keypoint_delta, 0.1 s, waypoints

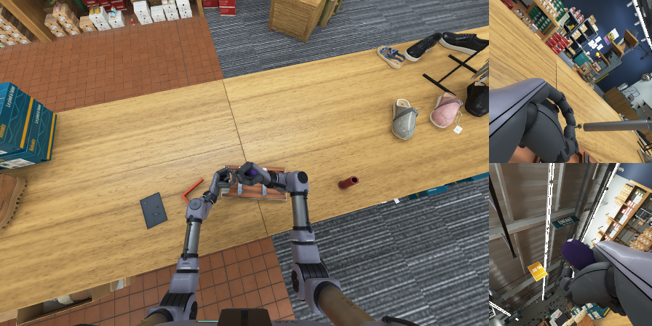R -34 580 156, -83 -19 -53, -39 -48 79, 0, tips 35 64 103, 21 39 66, 5 38 66, -11 34 62, -26 31 59. L -41 777 245, 93 13 34, 35 -14 -93, 0, tips 15 -40 108, 21 -51 109, 5 -44 67, -12 -41 59, -27 -39 54. Base. Head 0 69. Camera 1645, 0 93 36, 100 0 0

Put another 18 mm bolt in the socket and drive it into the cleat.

R500499500500502500500502500t500501499i499507493m502509492r500508492l500509488 L500500500501500500501500500t501496498i500504497m500500499r500500500l500500499 B487430500 E501500
